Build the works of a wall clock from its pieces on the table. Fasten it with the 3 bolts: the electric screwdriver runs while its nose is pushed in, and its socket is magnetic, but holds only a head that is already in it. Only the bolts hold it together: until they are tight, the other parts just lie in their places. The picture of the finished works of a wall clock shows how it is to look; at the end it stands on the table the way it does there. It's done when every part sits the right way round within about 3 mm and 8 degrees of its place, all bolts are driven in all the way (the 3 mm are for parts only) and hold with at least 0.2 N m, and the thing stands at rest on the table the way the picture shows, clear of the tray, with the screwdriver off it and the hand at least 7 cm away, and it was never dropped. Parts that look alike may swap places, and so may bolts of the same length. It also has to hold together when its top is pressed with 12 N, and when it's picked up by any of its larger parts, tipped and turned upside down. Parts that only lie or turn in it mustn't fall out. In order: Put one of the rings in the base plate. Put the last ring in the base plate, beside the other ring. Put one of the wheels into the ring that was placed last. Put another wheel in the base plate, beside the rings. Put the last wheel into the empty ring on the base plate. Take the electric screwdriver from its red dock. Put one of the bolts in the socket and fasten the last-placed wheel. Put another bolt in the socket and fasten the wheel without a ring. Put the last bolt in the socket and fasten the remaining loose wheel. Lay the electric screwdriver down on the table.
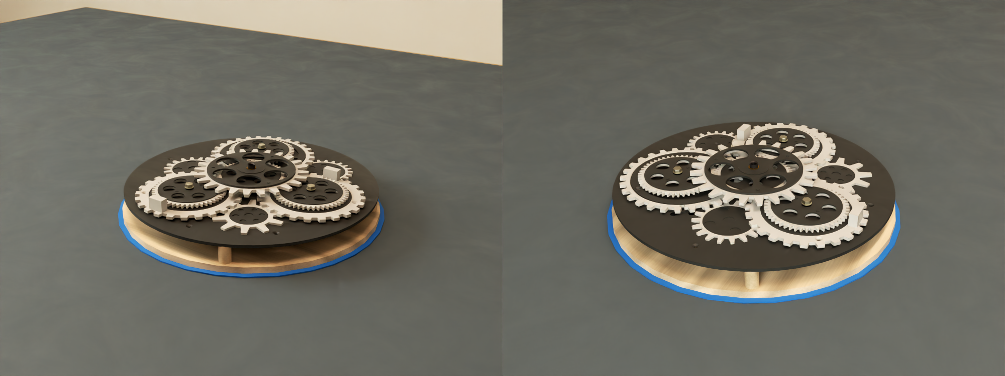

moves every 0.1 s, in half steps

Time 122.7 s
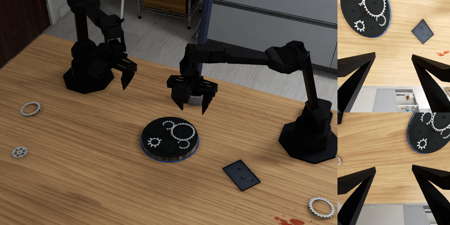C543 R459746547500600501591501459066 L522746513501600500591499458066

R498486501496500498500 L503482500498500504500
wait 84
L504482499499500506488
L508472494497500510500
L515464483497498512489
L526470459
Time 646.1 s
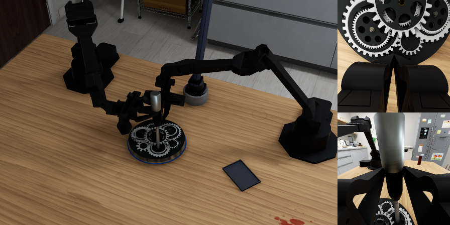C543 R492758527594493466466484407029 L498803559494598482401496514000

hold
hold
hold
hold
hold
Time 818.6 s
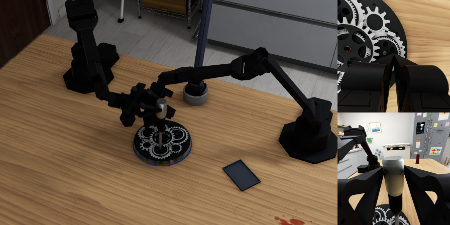C543 R495747521593497463463495407034 L483802547471594480411481542000

hold
hold
hold
hold
hold
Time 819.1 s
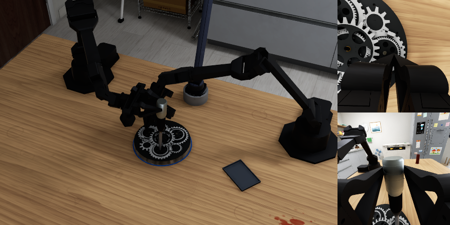C543 R496747521593497463463494407034 L483802547471594480411481542000

hold
hold
hold
hold
hold
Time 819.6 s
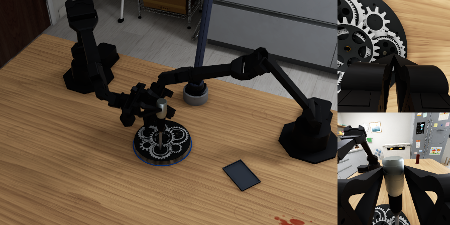C543 R495747521593497463463494407034 L483802547471594480411481542000

hold
hold
hold
hold
hold
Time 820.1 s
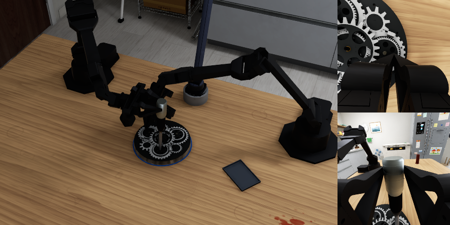C543 R495747521593497463463495407034 L483802547471594480411481542000

hold
hold
hold
hold
hold
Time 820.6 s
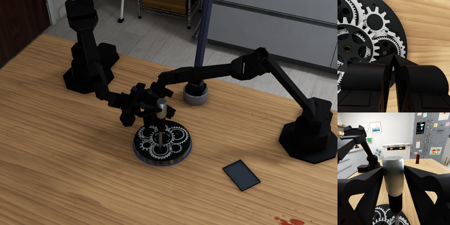C543 R495747521593497463463494407034 L483802547471594480411481542000

hold
hold
hold
L535584495
hold
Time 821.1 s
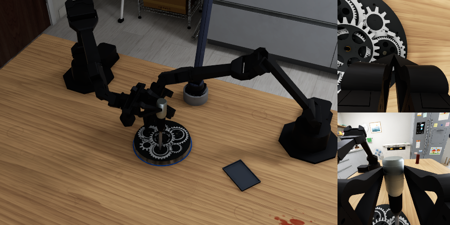C543 R495747521593497463463495407033 L483802547471594480411481542000

L535586495
hold
hold
L535588495501496476500
L536590494
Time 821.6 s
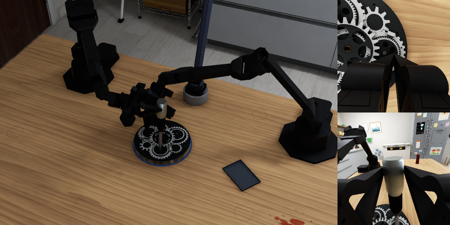C543 R495747521593497463463495407034 L483802547471594480411481542000

hold
R501482502496500498500 L536592494
R501480502 L539592494
R503476500495500497500 L539594494
R503472500
